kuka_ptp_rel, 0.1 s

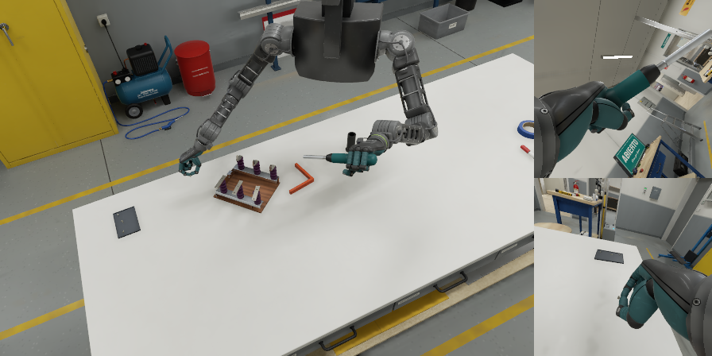R joints -14 36 11 105 2 -64 82, 472 -548 108, 34 5 -94, 35 -94 8, 0, tips 18 39 106, 19 52 108, 6 44 66, -10 42 59. L joints 44 24 -23 95 21 -31 -3, 750 164 514, 87 -9 -48, -40 42 -81, 0, tips 36 -63 103, 20 -36 70, 5 -34 70, -9 -32 64. Torso joints 426. Base. Camera 1548 207 1340, -66 -24 -71, -27 96 -8

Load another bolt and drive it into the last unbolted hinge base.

R: PTP_REL {A1 2.00, A2 -0.16, A3 -1.59, A4 -0.85, A5 0.03, A6 -0.17, A7 -0.62}
R: GRIP(0.1)
L: PTP_REL {A1 0.13, A2 -0.06, A3 -0.04, A4 -0.17, A5 0.01, A6 0.07, A7 -0.03}
SET_base({forward 0.0, left 0.7, turn_left -1.11})
